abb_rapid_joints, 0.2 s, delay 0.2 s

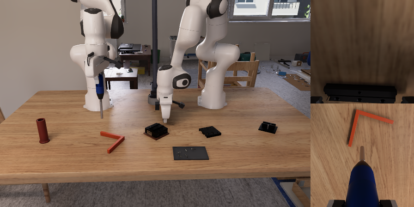R joints 10 -20 4 144 2 56 -68, 470 -260 306, 0 0 -100, 99 -17 0, 35. L joints 31 20 19 155 -25 9 -16, 263 41 25, -6 0 -100, 100 0 -6, 80. Camera 1541 -49 631, -92 3 -38, 3 100 0
T_ROB_R: MoveAbsJ [9.5,-20.2,4.1,144.1,1.6,55.8,-67.7], vmax, fine, tool0;
T_ROB_R: g_MoveTo 34.6;
T_ROB_L: MoveAbsJ [31.0,19.9,18.8,155.3,-24.8,9.0,-16.4], vmax, fine, tool0;
T_ROB_L: g_MoveTo 79.8;

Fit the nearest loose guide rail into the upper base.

T_ROB_R: MoveAbsJ [9.5,-20.3,4.1,144.1,1.6,55.9,-67.7], vmax, fine, tool0;
T_ROB_R: g_MoveTo 0.0;
T_ROB_L: MoveAbsJ [32.7,20.8,17.1,155.0,-25.8,8.1,-15.3], vmax, fine, tool0;
